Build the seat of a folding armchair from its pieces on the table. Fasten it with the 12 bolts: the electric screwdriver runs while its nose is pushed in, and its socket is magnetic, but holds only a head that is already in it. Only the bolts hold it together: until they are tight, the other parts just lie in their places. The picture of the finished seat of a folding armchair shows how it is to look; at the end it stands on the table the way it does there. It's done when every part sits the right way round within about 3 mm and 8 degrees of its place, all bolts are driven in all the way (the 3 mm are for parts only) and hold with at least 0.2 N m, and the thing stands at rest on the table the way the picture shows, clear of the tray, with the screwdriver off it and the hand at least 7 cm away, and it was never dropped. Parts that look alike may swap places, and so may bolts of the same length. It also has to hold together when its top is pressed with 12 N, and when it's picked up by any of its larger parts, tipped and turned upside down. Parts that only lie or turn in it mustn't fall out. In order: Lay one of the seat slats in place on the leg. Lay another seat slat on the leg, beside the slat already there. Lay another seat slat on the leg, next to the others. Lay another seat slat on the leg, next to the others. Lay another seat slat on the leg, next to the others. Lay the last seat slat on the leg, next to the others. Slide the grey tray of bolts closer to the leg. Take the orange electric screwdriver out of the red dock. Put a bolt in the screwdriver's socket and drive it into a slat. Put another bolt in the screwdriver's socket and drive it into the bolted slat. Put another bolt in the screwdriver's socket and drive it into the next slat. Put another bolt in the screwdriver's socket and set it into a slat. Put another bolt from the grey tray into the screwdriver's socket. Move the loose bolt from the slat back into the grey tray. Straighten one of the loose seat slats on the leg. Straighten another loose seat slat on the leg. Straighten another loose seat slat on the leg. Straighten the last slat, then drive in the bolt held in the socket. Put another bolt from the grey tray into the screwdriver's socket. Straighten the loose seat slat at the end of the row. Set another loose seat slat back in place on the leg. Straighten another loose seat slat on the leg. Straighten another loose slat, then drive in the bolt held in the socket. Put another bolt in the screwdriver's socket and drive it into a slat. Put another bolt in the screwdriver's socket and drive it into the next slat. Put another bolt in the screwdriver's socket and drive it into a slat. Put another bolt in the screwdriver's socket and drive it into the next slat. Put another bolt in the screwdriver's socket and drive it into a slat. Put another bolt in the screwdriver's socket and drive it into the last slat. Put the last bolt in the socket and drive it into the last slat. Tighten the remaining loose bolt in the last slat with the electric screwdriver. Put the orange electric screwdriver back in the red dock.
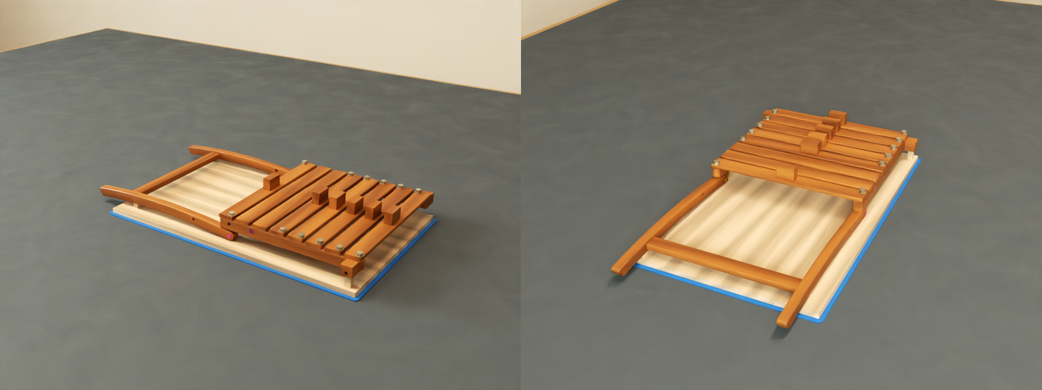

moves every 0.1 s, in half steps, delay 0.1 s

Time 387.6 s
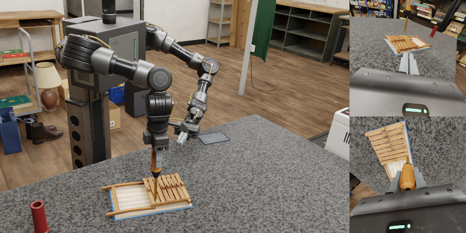C527 R493654478500600500529500404031e435564485 L514680554466516408406500535002e552629666

R498510500
R498510500
R498508500
R498506500
